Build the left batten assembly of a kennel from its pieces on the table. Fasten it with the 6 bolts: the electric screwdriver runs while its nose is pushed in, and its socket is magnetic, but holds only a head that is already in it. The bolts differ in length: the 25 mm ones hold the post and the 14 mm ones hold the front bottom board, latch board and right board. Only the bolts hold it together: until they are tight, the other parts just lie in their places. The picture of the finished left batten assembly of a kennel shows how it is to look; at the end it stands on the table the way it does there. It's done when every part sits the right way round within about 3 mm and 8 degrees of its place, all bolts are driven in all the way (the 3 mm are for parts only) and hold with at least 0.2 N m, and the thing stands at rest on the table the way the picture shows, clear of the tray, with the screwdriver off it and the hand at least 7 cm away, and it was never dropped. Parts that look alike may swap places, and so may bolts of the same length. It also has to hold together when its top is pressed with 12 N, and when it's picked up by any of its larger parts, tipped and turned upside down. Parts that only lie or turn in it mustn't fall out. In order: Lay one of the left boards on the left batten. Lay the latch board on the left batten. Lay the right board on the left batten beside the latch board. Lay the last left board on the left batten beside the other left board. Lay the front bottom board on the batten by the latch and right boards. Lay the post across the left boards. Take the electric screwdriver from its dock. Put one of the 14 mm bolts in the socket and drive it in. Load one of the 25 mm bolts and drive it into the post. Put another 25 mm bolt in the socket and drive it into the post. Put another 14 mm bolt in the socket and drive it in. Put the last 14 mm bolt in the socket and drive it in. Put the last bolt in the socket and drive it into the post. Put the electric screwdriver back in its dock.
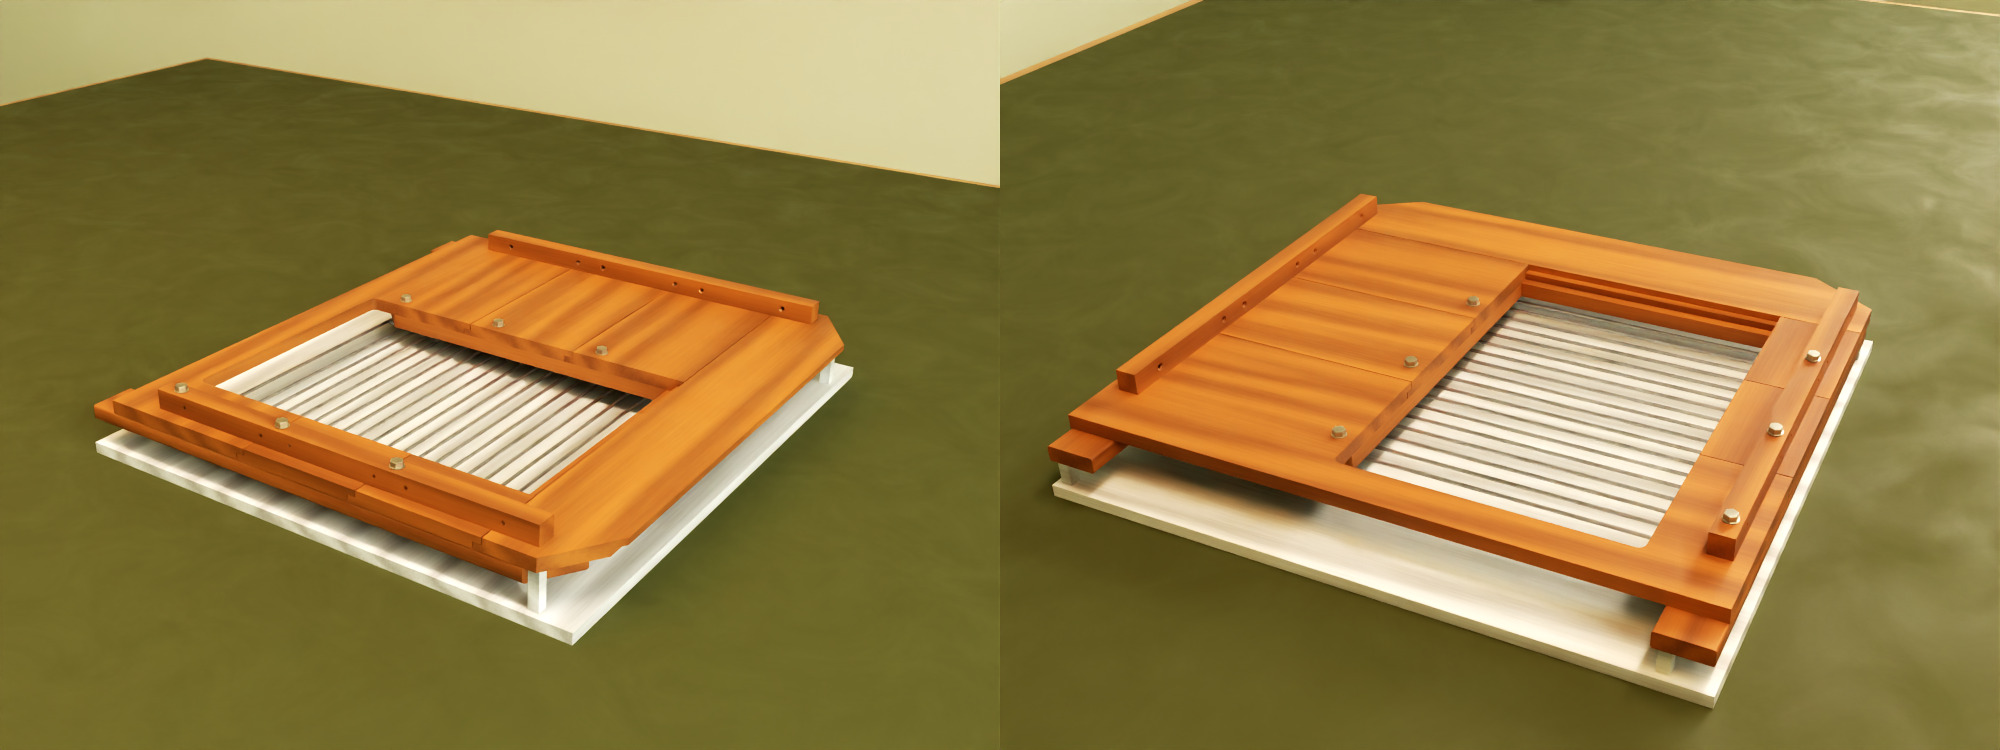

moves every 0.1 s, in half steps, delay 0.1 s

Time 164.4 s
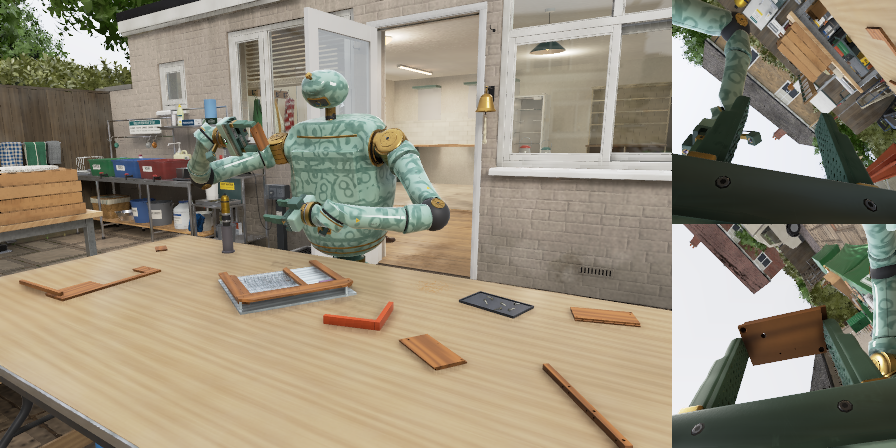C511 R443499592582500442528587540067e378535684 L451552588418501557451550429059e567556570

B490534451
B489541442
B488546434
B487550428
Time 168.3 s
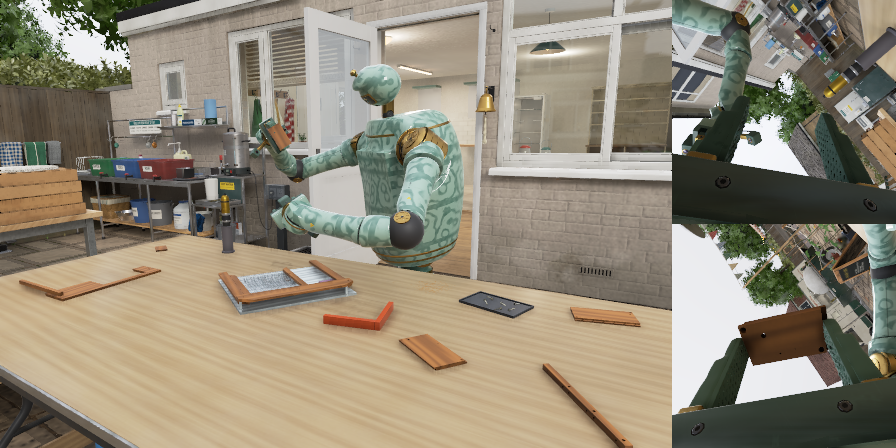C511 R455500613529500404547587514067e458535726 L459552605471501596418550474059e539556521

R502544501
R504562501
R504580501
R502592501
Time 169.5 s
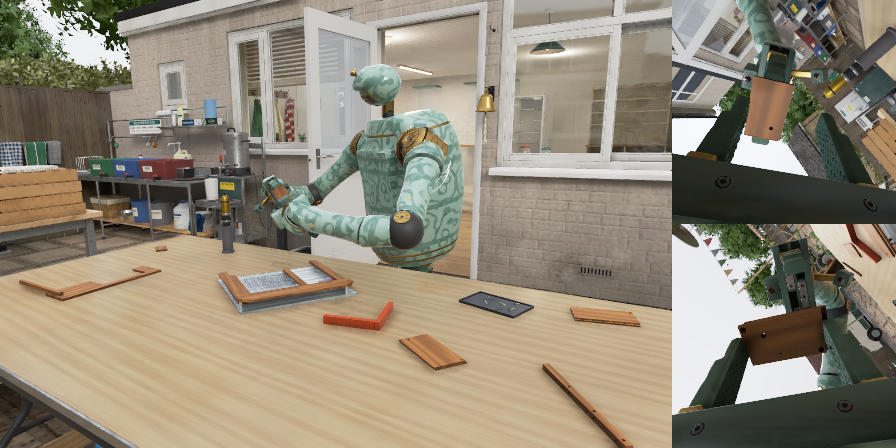C511 R455549613529500404547587514067e475561728 L459552605470501596418550474059e539556521

R500520500
hold
hold
hold
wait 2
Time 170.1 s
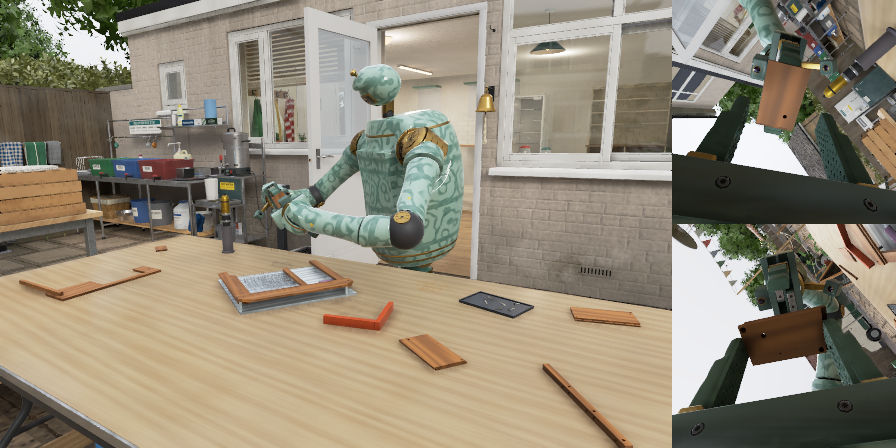C511 R455552613529500404547587514067e476562728 L459552605471501596418550474059e539556521

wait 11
L501498502500500500497
L499498512e495510511
L495498524499500502497
L492498535501500502500
L493496538
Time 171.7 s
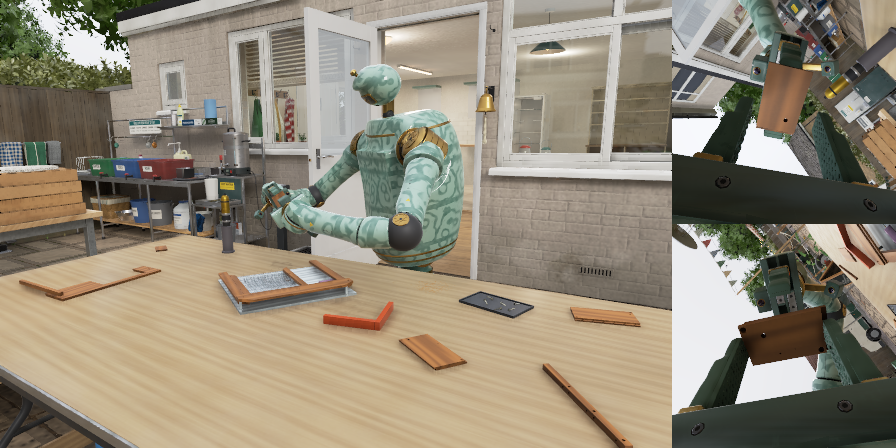C511 R455552613529500404547587514067e476562728 L458552608471501596417550474053e537558524

L494496527
L498498516
hold
hold
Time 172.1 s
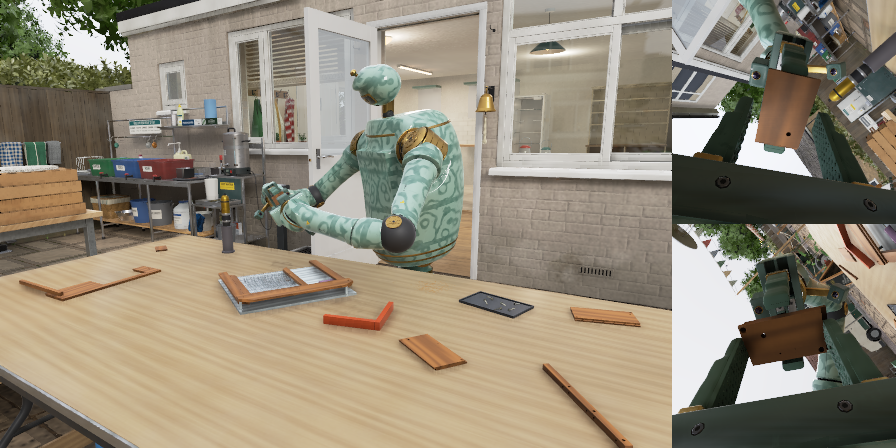C511 R455552613529500404547587514067e476562728 L457551614471500596417549475053e535559526

hold
L500498500500500500483
hold
hold
hold
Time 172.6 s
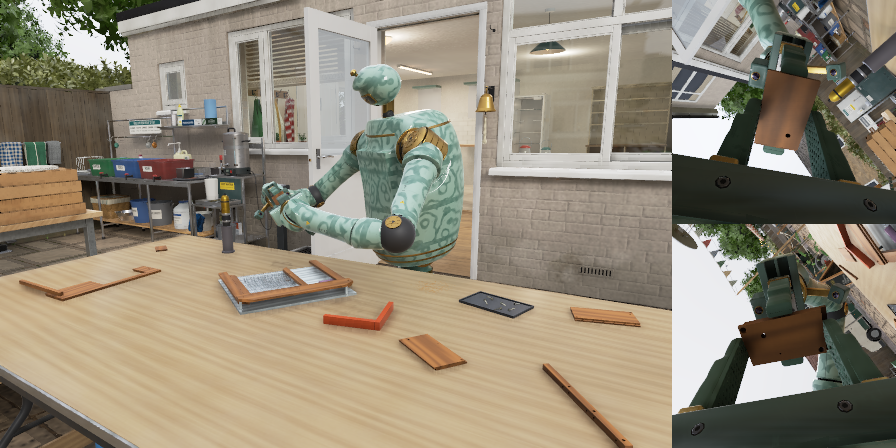C511 R455552613529500404547587514067e476562728 L457551614471500596417550475040e535559526

hold
L502500501500500500495
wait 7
R502500501500500500519
hold
hold
hold
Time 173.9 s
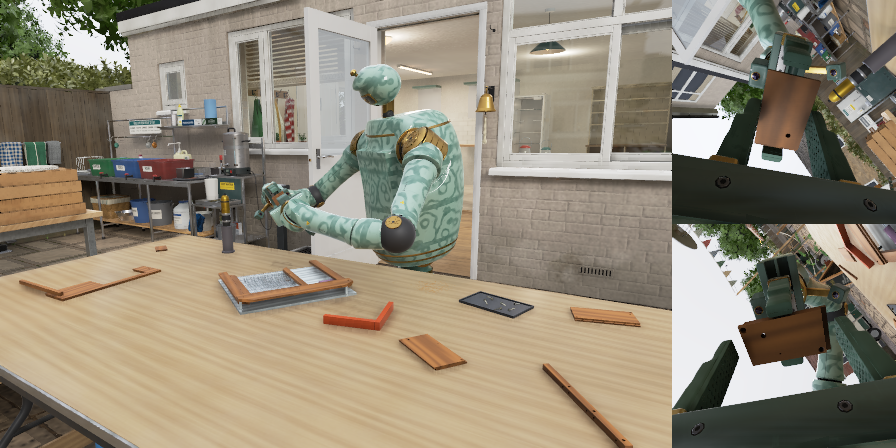C511 R455552613529500404547587514086e476562728 L457552614471500596417550475040e535559526

R499498504
R496498513
R492498527
R487502544502500501500 L499500498496500501500
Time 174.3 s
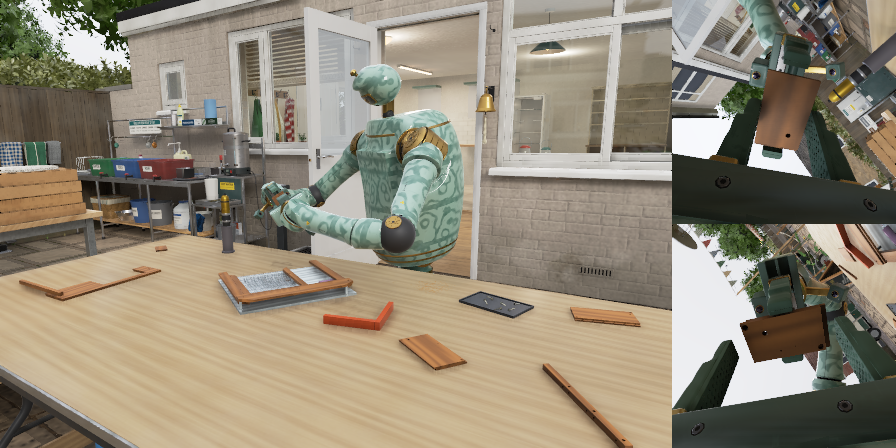C511 R454552616529500404547587514086e477561730 L457551614471500596417550475040e535559526

R484504556508500502500 L497504489492500500500
R481506565515500504500 L491512473482502499500
R482508570525500507500 L485522452469502499500
R485514568535498510500 L477532427457502498500
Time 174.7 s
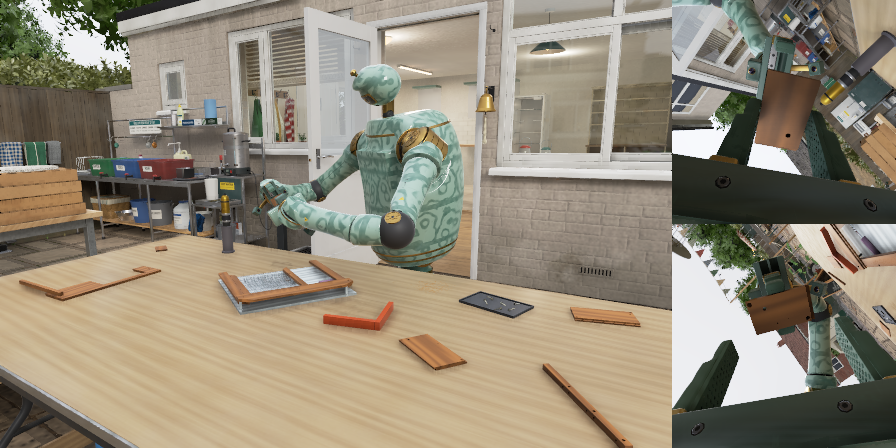C511 R450553629528511405544587523086e478554740 L455554608472512595417546469040e534554522

R488518563542498512500 L474538409447502497500
R489518561546500513500 L474544401438504497500
R491518562548500514500 L473546399435506496500
R490520566550500514500 L471546396435508494500
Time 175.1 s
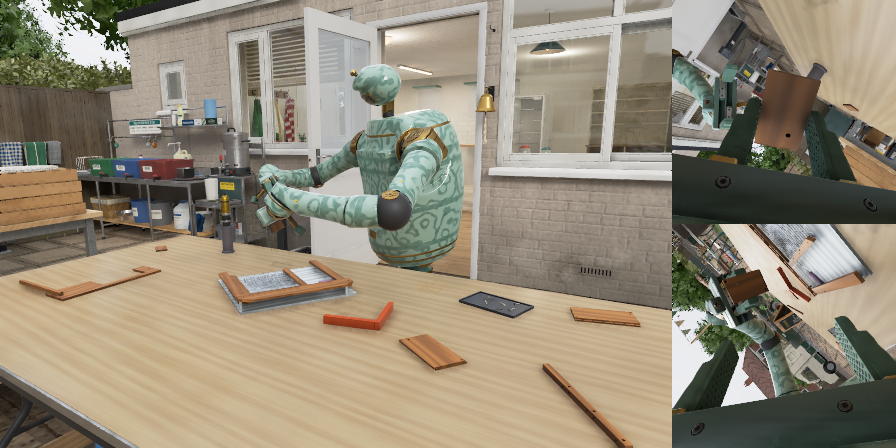C511 R448557642526543414536579550086e476540749 L449563588475550583417532455040e530540516

R490520566550500514500 L471544392435510494500
R487516567548500514500 L471544390436510492500
R487514567548498514500 L473544390436510492500
R489514568548498514500 L475540391436512490500
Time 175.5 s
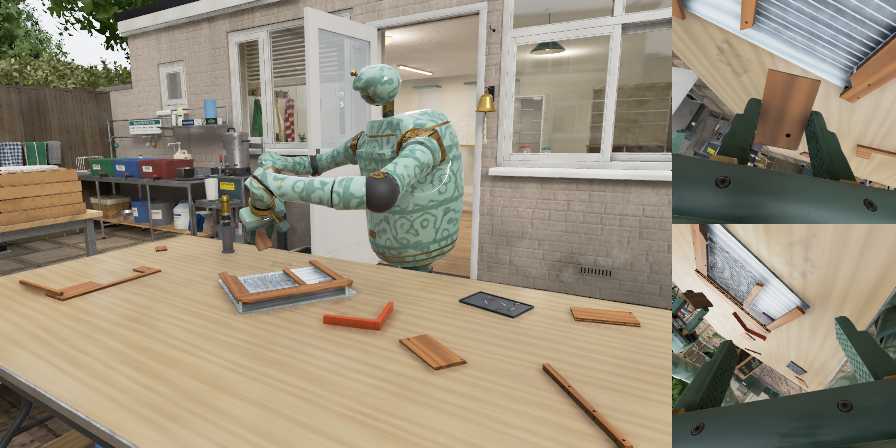C511 R445561656519573434529560575086e475529753 L443573565484583554415515450040e522530517

R489514568548500514500 L476536389436514490500
R488514570550500514500 L475538391439514489500
R487514569551500512500 L478542402445512488500
R487514569551498512500 L481546422455510491500
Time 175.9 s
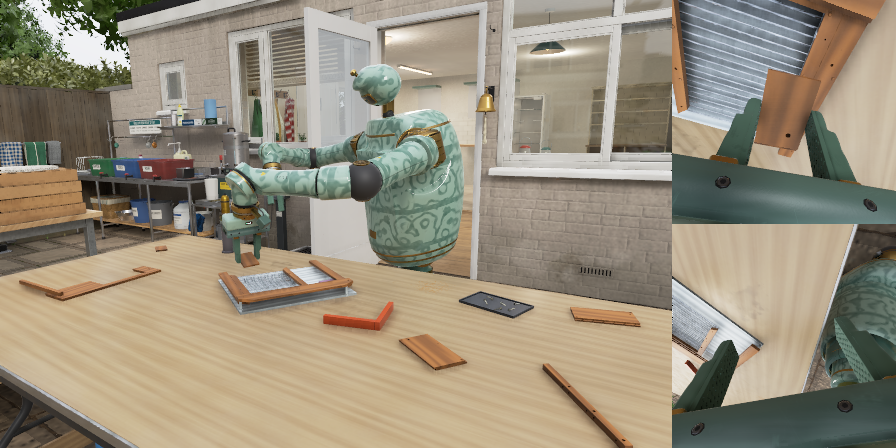C511 R442564671511593464525533591086e473523753 L439582543495599516411503455040e512526523

R487512567546498513500 L486548446468508495500
R491508560542498512500 L494548471480506496500
R494506550535500510500 L499544487
R495504534525500507500 L501532498
